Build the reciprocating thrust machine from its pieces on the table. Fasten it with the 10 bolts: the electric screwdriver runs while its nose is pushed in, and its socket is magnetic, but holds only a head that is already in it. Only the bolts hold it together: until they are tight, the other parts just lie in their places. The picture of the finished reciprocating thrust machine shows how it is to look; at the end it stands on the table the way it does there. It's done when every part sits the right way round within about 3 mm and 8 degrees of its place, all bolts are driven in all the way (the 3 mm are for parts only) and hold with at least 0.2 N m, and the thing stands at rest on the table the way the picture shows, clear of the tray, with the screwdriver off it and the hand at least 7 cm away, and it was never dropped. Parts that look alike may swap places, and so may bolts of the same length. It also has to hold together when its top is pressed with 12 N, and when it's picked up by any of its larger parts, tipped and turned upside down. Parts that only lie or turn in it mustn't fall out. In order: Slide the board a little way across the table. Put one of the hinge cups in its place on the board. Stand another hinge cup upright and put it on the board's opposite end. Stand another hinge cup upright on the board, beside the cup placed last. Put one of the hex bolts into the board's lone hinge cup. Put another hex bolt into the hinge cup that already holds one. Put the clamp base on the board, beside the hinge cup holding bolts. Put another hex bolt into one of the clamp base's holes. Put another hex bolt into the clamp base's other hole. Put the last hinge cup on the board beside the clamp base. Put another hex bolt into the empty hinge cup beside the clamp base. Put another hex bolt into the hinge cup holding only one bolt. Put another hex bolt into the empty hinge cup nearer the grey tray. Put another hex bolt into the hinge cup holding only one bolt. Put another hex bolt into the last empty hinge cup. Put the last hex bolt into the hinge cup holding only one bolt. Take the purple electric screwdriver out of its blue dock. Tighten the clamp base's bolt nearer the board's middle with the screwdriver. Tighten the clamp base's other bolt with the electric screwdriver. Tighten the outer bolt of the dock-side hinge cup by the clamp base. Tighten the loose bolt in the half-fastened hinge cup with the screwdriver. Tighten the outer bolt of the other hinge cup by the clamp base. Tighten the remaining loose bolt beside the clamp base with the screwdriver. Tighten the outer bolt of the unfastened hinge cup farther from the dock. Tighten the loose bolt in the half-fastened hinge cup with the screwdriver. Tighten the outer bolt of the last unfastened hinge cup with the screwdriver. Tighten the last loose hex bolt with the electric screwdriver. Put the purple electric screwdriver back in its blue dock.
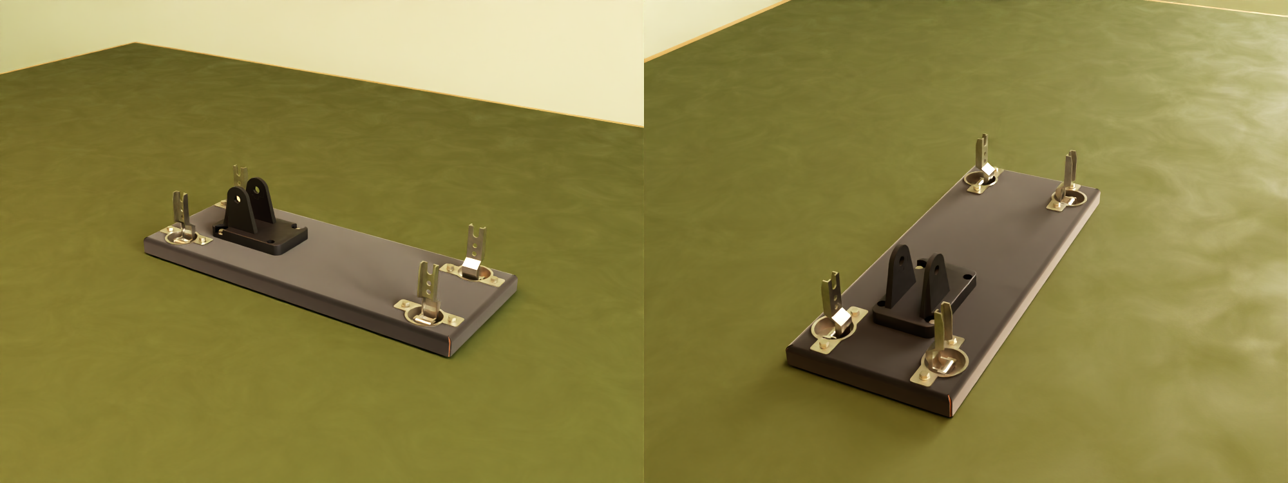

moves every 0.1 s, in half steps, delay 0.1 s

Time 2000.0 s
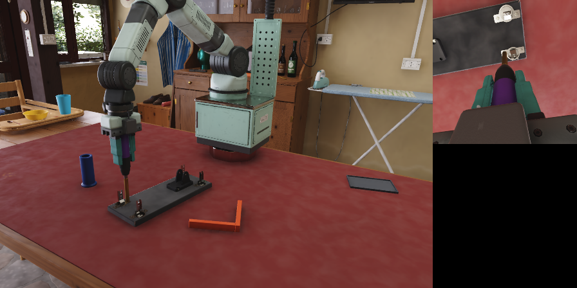C520 R438589457502600493435496424030e460476518

R494504532471500491500
R494506532471500491500
R494504526477500493500
R495502519484498496500
R496496511493500497500
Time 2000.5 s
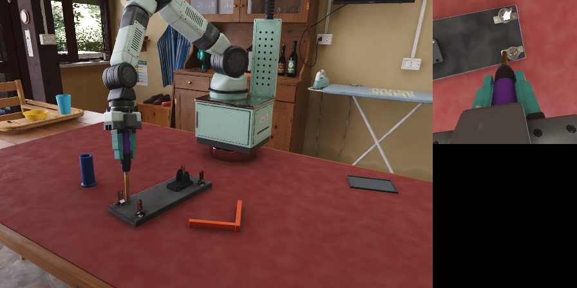C520 R436590465508594466434480427030e449474536

R498492506
R501484498504500501500
R502478494510500502500
R500482494508500501500
R499492497504500501500
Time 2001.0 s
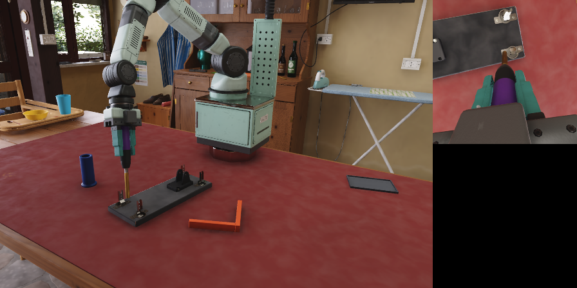C520 R436587465509594467435481427030e450472538

hold
hold
R500498500
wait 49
R501496498502500501500
R504484491510500502500
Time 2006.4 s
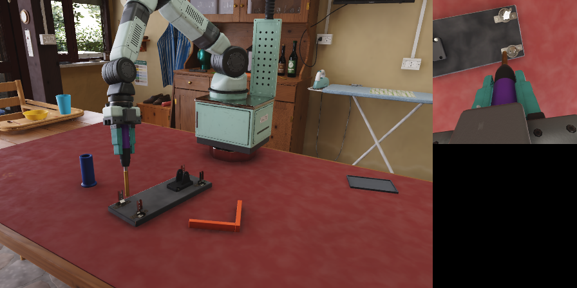C520 R436587465508594468435481427030e450472537

R505470481519500505500
R506456472528500506500
R506448468533498508500
R499448476533498508500
R488454491529498507500
